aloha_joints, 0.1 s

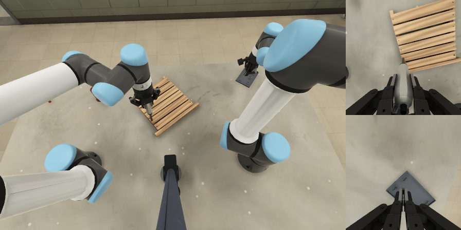R joints -24 9 121 130 89 60, 545 -481 88, 1 2 -100, 99 11 2, 2. L joints 36 -13 122 108 90 58, 284 91 214, 0 0 -100, 38 -93 0, 27. Camera -97 -3 844, 45 -2 -89, -5 -100 0
[0.627, -0.233, 2.123, 1.893, 1.568, 1.015, 0.31, -0.412, 0.164, 2.113, 2.276, 1.550, 1.045, 0.02]

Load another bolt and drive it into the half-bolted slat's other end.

[0.626, -0.237, 2.130, 1.897, 1.567, 1.014, 0.20, -0.390, 0.080, 2.143, 2.191, 1.481, 1.036, 0.00]
